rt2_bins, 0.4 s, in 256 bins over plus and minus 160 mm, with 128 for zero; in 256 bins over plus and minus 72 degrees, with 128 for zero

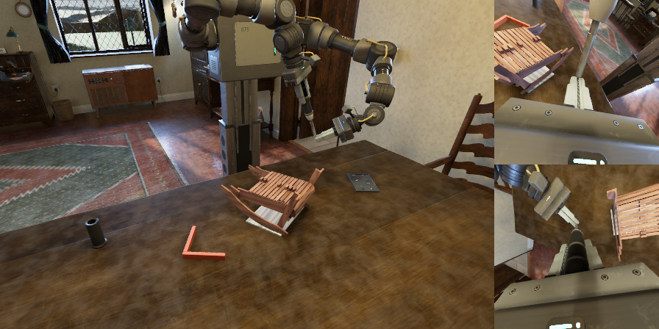R 465 22 403, 4 36 -93, 50 -81 -29, 31. L 476 95 237, -46 -76 -46, -88 44 16, 2. Base. Camera 1287 -552 657, -81 34 -47, 40 92 -2

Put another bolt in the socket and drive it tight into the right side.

0 128 128 128 128 128 128 255 126 129 128 125 118 157 254 128 128 128
